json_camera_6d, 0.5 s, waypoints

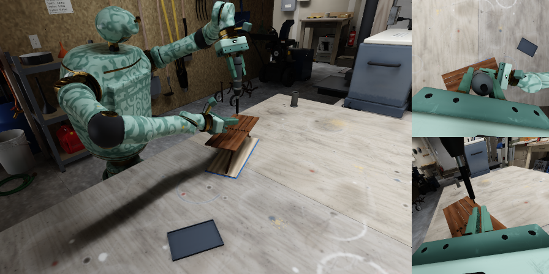R 110 -63 948, 83 -7 55, 53 38 -76, 6. L 117 -229 873, 27 95 13, -85 30 -44, 31. Base. Camera 601, -6 -87 -48
{"right": {"position": [0.110, -0.063, 0.948], "rotation": [0.153, -0.924, -0.352, 0.529, 0.377, -0.760], "gripper": 0.006}, "left": {"position": [0.117, -0.229, 0.873], "rotation": [0.460, -0.006, -0.888, -0.845, 0.303, -0.440], "gripper": 0.031}, "base": [0.000, 0.000, 0.000]}

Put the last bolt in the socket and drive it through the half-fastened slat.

{"right": {"position": [0.047, -0.051, 0.970], "rotation": [0.501, -0.862, -0.074, 0.532, 0.375, -0.759], "gripper": 0.000}, "left": {"position": [0.071, -0.226, 0.935], "rotation": [0.461, -0.004, -0.888, -0.846, 0.300, -0.440], "gripper": 0.000}, "base": [0.000, 0.000, 0.000]}
